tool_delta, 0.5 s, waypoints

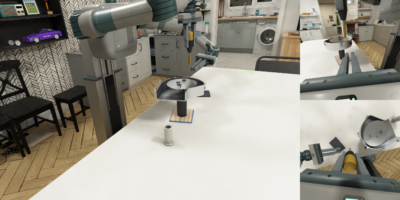R 207 207 1155, 1 100 1, -85 1 -53, 36. L 248 369 1226, -67 21 -72, -74 -9 67, 10. Base. Camera 563, -3 42 91, 100 8 0

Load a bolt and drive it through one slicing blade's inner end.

R568609490499500554490 L467508491511469442500 B500500500
